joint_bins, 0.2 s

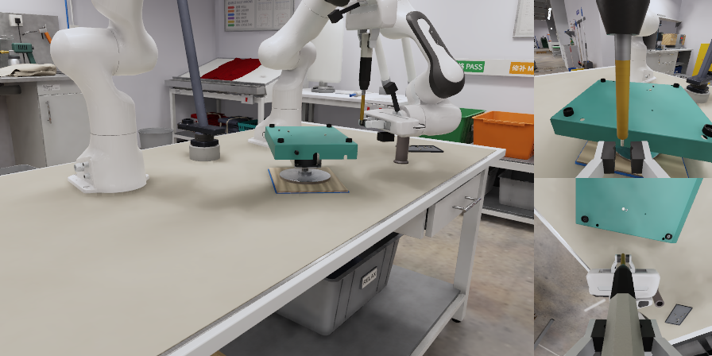R joints -3 28 63 92 -26 73 7, 499 120 367, 2 3 -100, -83 56 0, 28. L joints 4 39 0 110 63 104 27, 507 132 159, -56 -83 -1, -83 56 0, 13. Camera 1067 -963 345, -61 74 -28, 77 64 2

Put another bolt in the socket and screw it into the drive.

128 128 128 128 128 128 128 0 123 134 126 118 123 134 129 43
